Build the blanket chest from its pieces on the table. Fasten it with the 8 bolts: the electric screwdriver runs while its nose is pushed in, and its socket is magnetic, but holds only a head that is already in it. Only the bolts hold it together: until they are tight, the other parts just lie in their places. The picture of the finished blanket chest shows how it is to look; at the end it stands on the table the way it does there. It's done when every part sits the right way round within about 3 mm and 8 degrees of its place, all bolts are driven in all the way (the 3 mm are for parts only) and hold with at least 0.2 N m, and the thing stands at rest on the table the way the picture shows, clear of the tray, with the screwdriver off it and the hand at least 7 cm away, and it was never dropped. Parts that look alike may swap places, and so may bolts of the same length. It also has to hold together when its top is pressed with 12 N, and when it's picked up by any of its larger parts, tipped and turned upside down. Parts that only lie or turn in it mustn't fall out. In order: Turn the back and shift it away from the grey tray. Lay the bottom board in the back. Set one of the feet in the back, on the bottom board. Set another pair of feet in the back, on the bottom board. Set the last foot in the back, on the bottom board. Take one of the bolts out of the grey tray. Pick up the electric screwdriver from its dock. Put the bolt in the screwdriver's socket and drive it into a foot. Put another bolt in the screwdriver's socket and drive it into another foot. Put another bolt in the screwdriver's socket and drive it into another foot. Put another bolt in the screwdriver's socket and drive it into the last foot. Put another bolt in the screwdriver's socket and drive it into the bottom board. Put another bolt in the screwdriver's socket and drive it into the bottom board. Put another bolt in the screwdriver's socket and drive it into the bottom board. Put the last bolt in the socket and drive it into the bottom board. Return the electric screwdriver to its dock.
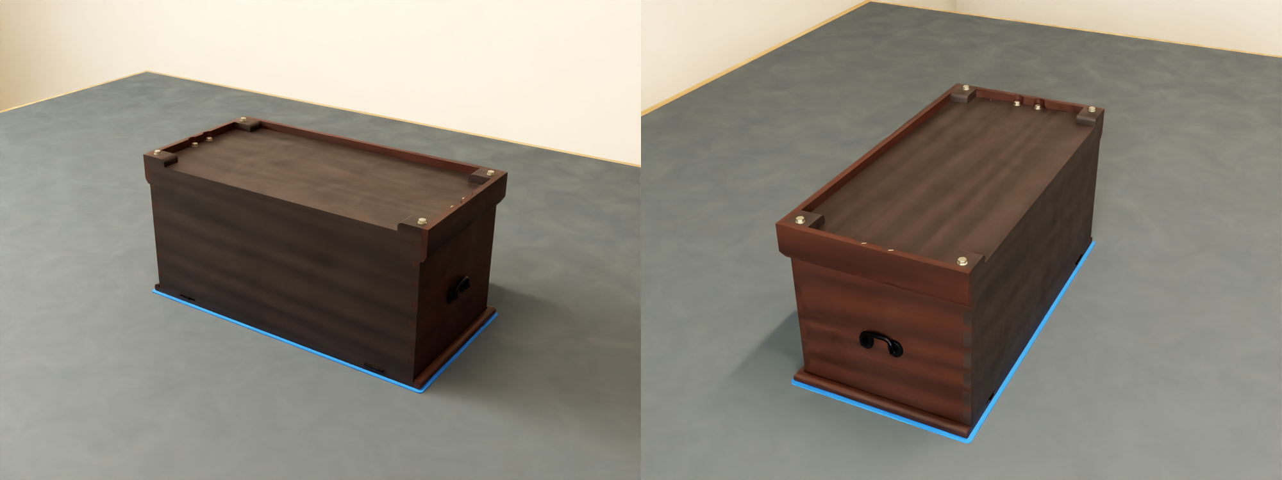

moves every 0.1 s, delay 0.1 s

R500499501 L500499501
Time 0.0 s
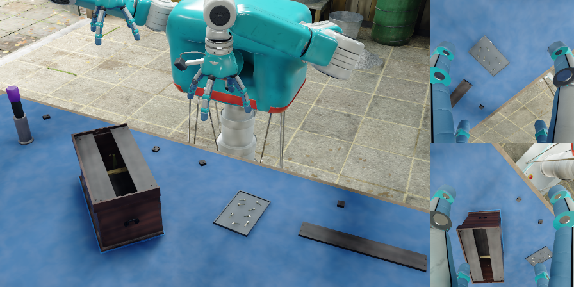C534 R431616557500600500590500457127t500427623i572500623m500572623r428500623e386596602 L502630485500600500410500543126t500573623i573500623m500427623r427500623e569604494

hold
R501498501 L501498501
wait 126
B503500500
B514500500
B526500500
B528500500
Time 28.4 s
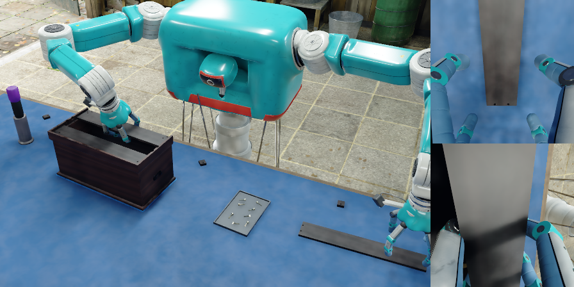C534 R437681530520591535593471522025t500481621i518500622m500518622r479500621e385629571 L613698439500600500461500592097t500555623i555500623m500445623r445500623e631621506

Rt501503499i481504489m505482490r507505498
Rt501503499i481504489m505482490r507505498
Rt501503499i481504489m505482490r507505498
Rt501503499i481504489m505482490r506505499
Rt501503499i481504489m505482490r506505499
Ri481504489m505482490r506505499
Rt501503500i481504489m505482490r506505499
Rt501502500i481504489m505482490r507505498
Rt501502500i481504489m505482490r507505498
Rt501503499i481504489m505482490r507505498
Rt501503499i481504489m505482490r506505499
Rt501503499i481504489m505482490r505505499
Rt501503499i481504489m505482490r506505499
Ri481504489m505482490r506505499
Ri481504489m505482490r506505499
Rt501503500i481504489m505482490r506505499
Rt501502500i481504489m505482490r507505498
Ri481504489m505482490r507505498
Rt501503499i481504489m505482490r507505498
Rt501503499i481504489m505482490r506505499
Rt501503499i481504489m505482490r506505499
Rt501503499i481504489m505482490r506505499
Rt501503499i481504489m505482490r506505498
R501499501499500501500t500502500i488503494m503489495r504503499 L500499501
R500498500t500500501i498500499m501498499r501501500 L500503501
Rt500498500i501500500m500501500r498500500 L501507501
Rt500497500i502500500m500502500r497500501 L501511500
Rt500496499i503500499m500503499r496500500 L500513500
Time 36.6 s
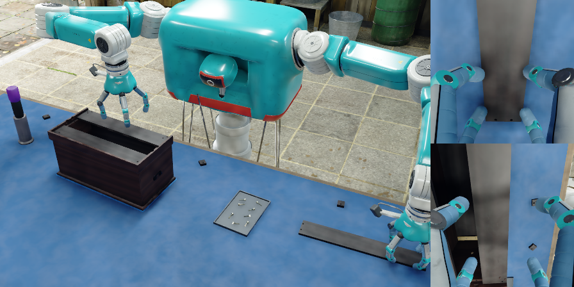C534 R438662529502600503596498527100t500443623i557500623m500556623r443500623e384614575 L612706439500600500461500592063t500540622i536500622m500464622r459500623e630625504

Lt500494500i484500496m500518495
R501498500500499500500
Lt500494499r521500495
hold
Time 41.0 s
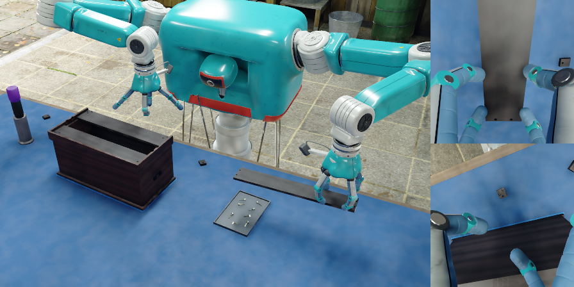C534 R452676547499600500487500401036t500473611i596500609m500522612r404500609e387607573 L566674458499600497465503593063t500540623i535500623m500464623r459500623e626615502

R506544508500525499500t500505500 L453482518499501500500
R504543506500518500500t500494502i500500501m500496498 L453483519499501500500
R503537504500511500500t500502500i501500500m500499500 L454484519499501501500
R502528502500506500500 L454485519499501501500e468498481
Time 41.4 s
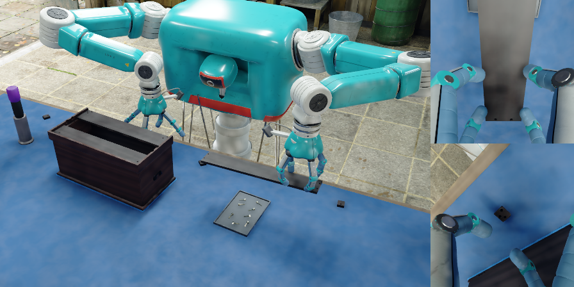C534 R454693550500600501461500408034t500474612i596500608m500521611r404500609e388617569 L548668465499600495466504594063t500540623i535500623m500464623r459500623e618616495

R501518501499503500500 L453485520499501501500
R501510501m500501500e501506498 L453485520499502501500
R500503501500500500500 L453486519
R500500501 L453487519
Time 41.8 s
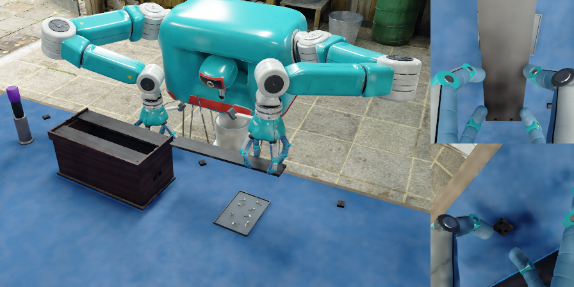C534 R454701550500600500457500410030t500478611i596500609m500521611r404500609e388624567 L527663473498600493468506594063t500540623i535500623m500464623r459500623e602615487

L452488519499501500500
L452488520
L453490520499501501500
L453490520499501501500
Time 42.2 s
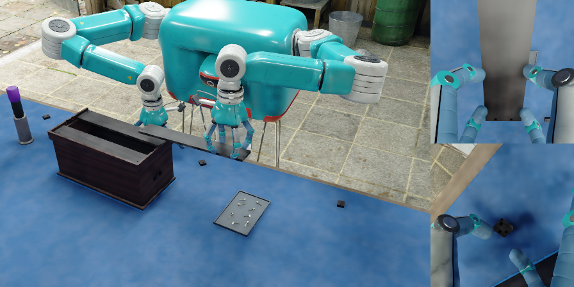C534 R454701550500600500457500410031t500478611i595500609m500522611r404500609e388624567 L506658481498600492469507595063t500540623i535500623m500464623r459500623e581613481

L453491520499501501500
L452492520499502501500
L451494520498502501500
L451495520
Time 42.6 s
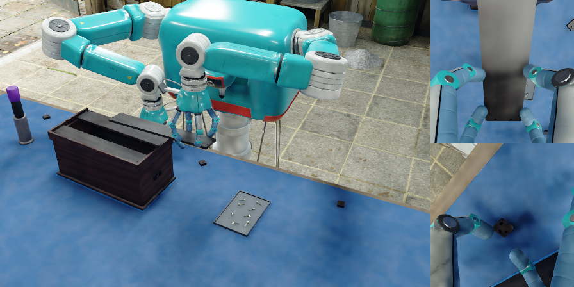C534 R454701550500600500457500410031t500478611i595500609m500522611r404500609e388624567 L482655491497600490471508595063t500540623i535500623m500464623r459500623e554611484

L452498519499501501500
L454501518499501501500
L458504517499501501500
L464507516499501501500
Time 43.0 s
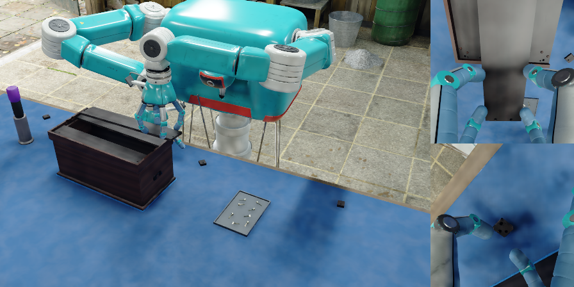C534 R454701550500600500457500410031t500478611i595500609m500522611r404500609e388624567 L463656498497599489472509595063t500540623i535500623m500464623r459500623e538610490

L472510512
L480512509499501501500
L488512505
L495510503
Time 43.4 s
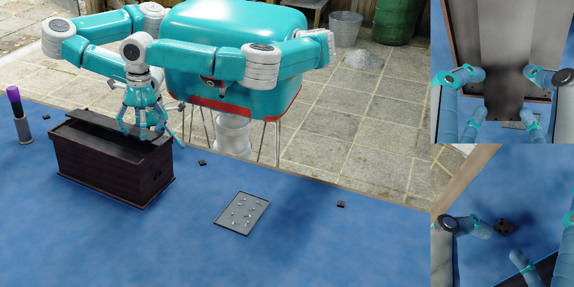C534 R454701550500600500457500410031t500478611i595500609m500522611r404500609e388624567 L452661502497599488473510596063t500540623i535500623m500464623r459500623e526613497

L499507502
L500504501
L500501501
hold
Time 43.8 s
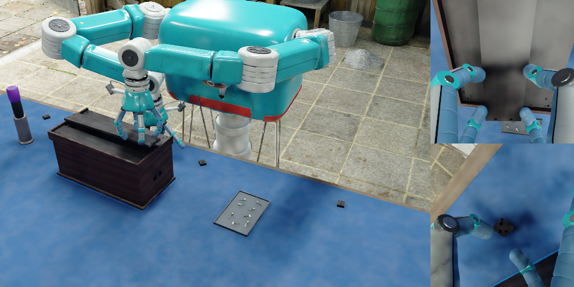C534 R454701550500600500457500410031t500478611i595500609m500522611r404500609e388624567 L451664503496599488473511596063t500540623i535500623m500464623r459500623e524615497

L501499501
hold
hold
hold
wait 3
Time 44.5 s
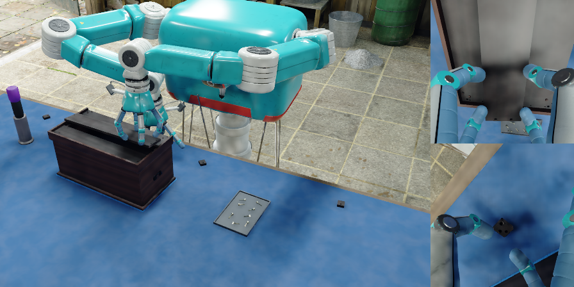C534 R454701550500600500457500410031t500478611i595500609m500522611r404500609e388624567 L451665503496599488473510596063t500540623i535500623m500464623r459500623e525615497

hold
hold
hold
hold
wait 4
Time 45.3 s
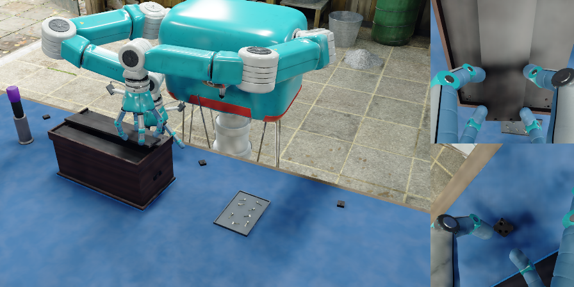C534 R454701550500600500457500410031t500478611i595500609m500522611r404500609e388624567 L451665503496599488473510596063t500540623i535500623m500464623r459500623e525615497

hold
hold
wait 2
L500500501
L500502501500499499500
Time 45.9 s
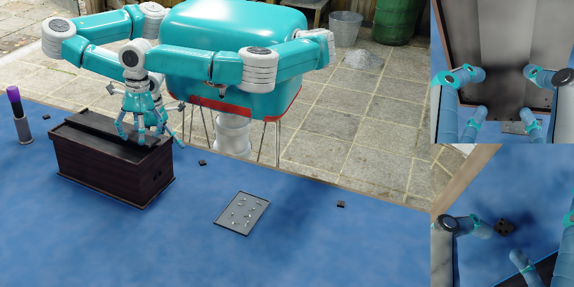C534 R454701550500600500457500410031t500478611i595500609m500522611r404500609e388624567 L451665503496599488473510596063t500540623i535500623m500464623r459500623e525615497

L500504500
L500503500
L501502501
L501501502
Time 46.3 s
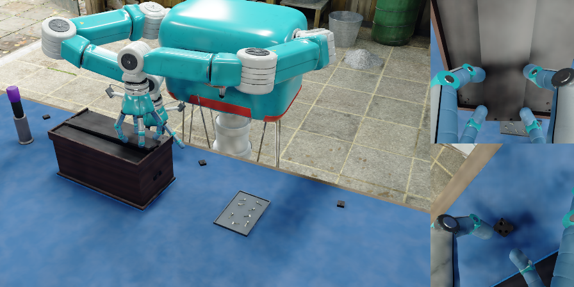C534 R454701550500600500457500410031t500478611i595500609m500522611r404500609e388624567 L451667503497599488472511595063t500540623i535500623m500464623r459500623e524616498

L500500503
L499500503
L499499504501500500500
L500499503503500498500
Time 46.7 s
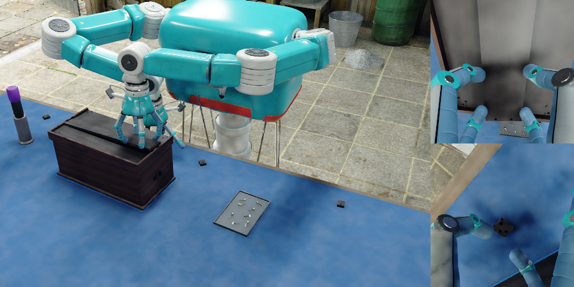C534 R454701550500600500457500410031t500478611i595500609m500522611r404500609e388624567 L451667503498599489471510595063t500540623i535500623m500464623r459500623e524616498

L500499501505500497500
L499500501507500497500
L499501501506501497500
L499502501504501498500
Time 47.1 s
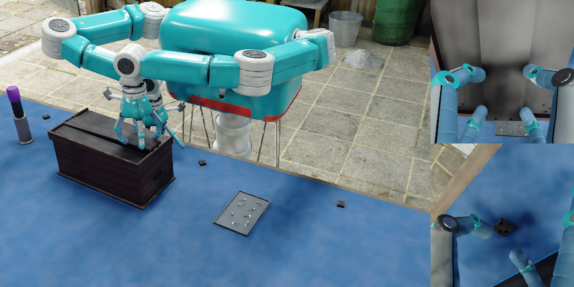C534 R454701550500600500457500410031t500478611i595500609m500522611r404500609e388624567 L451668503501600496471504596063t500540623i535500623m500464623r459500623e522617499

L499502501503501499500
L500503501502500501500
L500503501
L500503501500500501500
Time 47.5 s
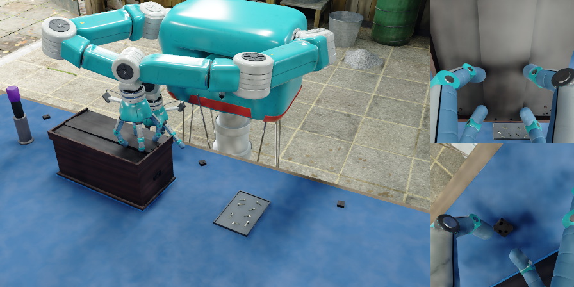C534 R454701550500600500457500410031t500478611i595500609m500522611r404500609e388624567 L450669503501600500471500596063t500540623i535500623m500464623r459500623e522619498

L501502501500500501500
L501501501
L501500501500500500500
hold
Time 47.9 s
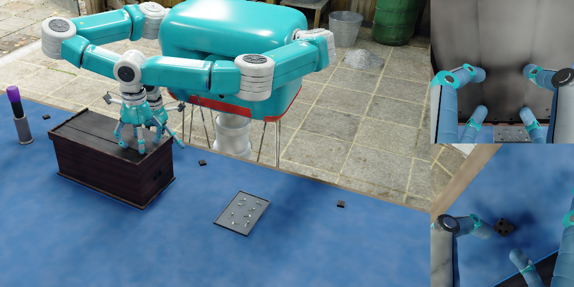C534 R454701550500600500457500410031t500478611i595500609m500522611r404500609e388624567 L451671503500600501472500596063t500540623i535500623m500464623r459500623e523620498

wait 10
Lt500495499i487500496m500516496r519500496
Lt500500501i497500499m500505499r509500499
L501497501t500507501i510500501m500492501r497500501
Lt500509500i515500500m500486500r491500500
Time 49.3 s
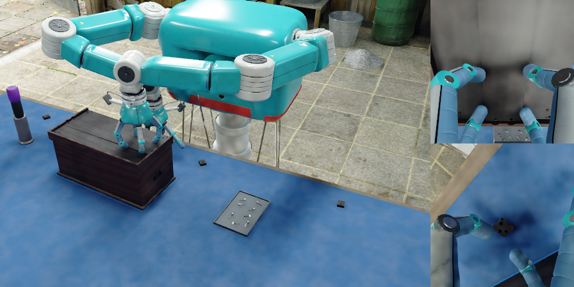C534 R454701550500600500457500410031t500478611i595500609m500522611r404500609e388624567 L451671503500600501472500596063t500540623i535500623m500464623r459500623e523620498

L500498501t500510500i517500500m500484500r490500500
L500499501t500505500i510500500m500490500r492500500
Li504500500m500496500r497500500
hold
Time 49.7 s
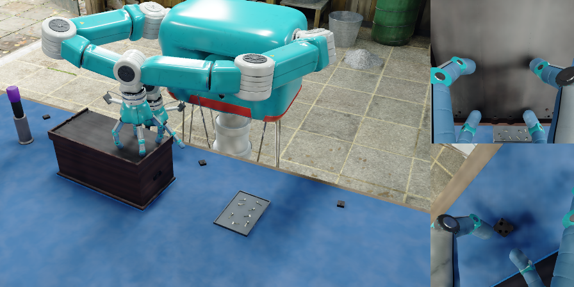C534 R454701550500600500457500410031t500478611i595500609m500522611r404500609e388624567 L451670503500600501472499596087t500550623i550500623m500450623r450500623e523620498

hold
hold
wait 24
L500498501
L500496501
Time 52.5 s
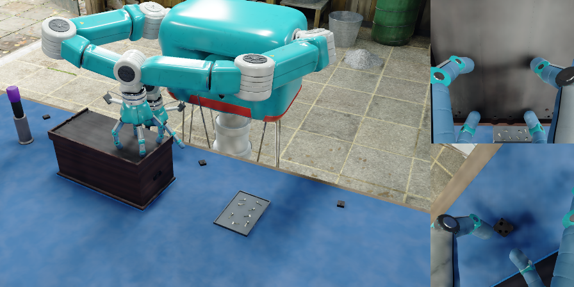C534 R454701550500600500457500410031t500478611i595500609m500522611r404500609e388624567 L451670503500600501472499596087t500550623i550500623m500450623r450500623e523620498

L501494501
L503491500
L505489499
L508488497
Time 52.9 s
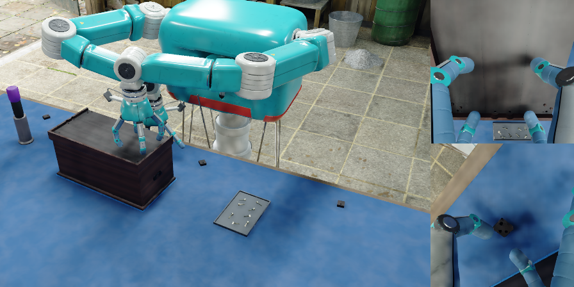C534 R454701550500600500457500410031t500478611i595500609m500522611r404500609e388624567 L451668503500600501472499596087t500550623i550500623m500450623r450500623e523619498

L511488497
L512490496
L511494497
L508498498
